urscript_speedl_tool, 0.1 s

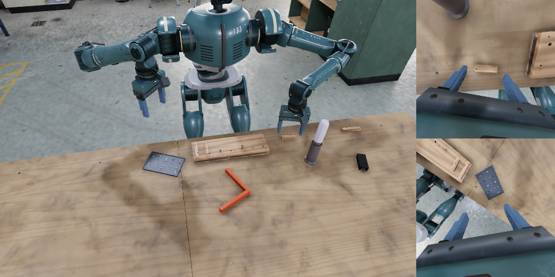R -195 558 725, 0 100 0, -51 -1 -86, 80. L 331 774 822, 0 100 0, -99 0 16, 80. Base. Camera 819, -1 70 71, 100 2 0

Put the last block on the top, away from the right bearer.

speedl(in_tool([0.000, 0.000, 0.000, 0.00, 0.00, 0.00]), a=5) # right
rq_move(70) # right
speedl(in_tool([-0.002, -0.006, 0.020, 0.00, 0.00, -0.37]), a=5) # left
rq_move(70) # left
set_base([0.000, 0.000, 0.00])
